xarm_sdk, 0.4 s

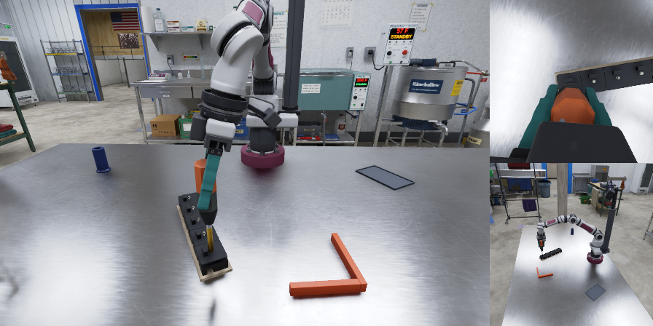R 538 -102 920, 6 -25 -97, -98 -22 0, 33. Camera 896 -5 1137, -91 -7 -40, -7 100 -1
arm.set_servo_cartesian([537.9, -102.0, 919.6, -179.8, -15.1, -77.4])
arm.set_gripper_position(353)

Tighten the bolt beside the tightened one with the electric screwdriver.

arm.set_servo_cartesian([529.3, -107.1, 918.3, -175.8, -14.2, -78.1])
arm.set_gripper_position(0)
